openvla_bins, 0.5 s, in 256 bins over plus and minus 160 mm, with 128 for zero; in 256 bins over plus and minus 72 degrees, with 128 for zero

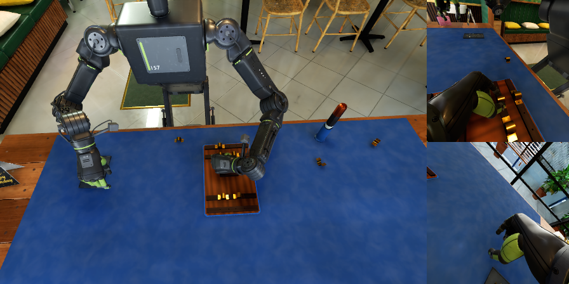R -370 130 747, 3 53 85, 22 82 -52, 23, tips 16 20 124, 15 74 126, 7 43 74, -10 40 66, -21 39 59. L 29 57 906, 0 -13 99, 100 -7 -1, 5, tips 16 -32 124, 16 -60 125, 7 -44 65, -11 -42 58, -21 -41 53. Base. Camera 824, -2 -53 -85

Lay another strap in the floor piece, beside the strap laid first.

128 128 128 128 128 128 61 128 128 128 128 128 128 128 128 128 128 128 128 128 128 128 128 128 128 128 128 128 53 128 139 129 127 116 129 128 128 131 128 128 130 128 128 129 128 128 128
